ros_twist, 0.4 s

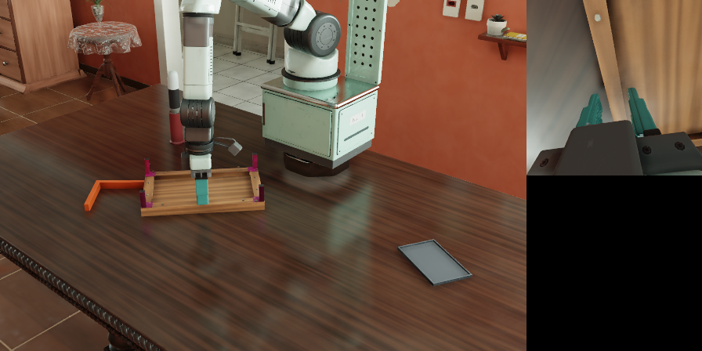R 411 -50 47, 0 0 -100, -69 -73 1, 40. Camera 1365 983 815, -67 -58 -46, -65 76 0

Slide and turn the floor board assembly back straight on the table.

twist: {linear: {x: -0.001, y: 0.000, z: -0.045}, angular: {x: 0.00, y: 0.00, z: 0.00}}
gripper: {position: 0.040}
